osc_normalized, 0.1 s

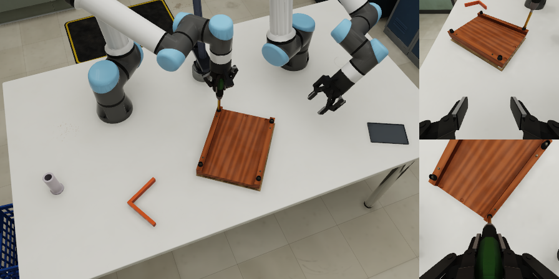R 254 -25 198, -1 1 -100, 0 -100 -1, 28. L 419 310 138, 0 -64 -77, -100 0 0, 71. Camera 1102 -385 1228, -52 19 -83, 35 94 0

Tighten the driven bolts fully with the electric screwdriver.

[0.000, 0.000, 0.000, 0.000, 0.000, 0.000, 1.00, 0.000, 0.000, 0.000, 0.000, 0.000, 0.000, -0.66]
